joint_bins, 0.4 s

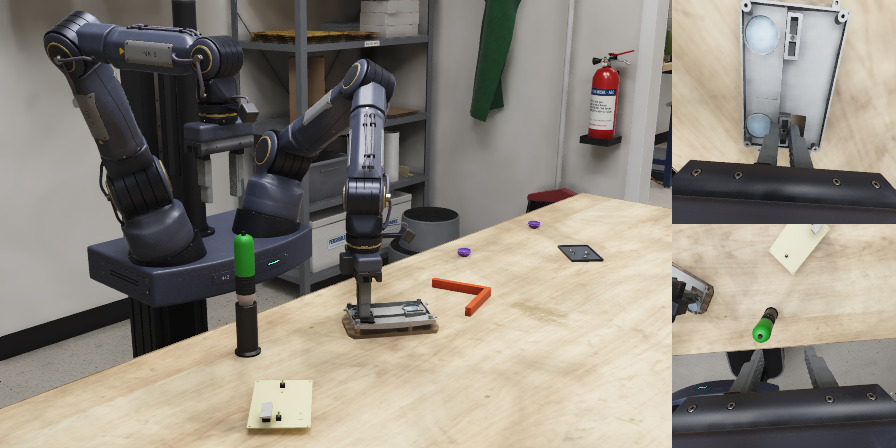R joints 28 12 40 87 -28 88 13, 430 -277 308, 0 0 -100, 0 -100 0, 51. L joints -15 59 15 82 -39 56 -77, 510 -6 39, 0 0 -100, 81 -59 0, 12. Torso joints 455. Base. Camera 1499 -1109 644, -67 69 -28, 72 69 0

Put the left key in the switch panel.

128 128 128 128 128 128 128 117 128 128 128 128 128 128 128 1 128 128 128 128
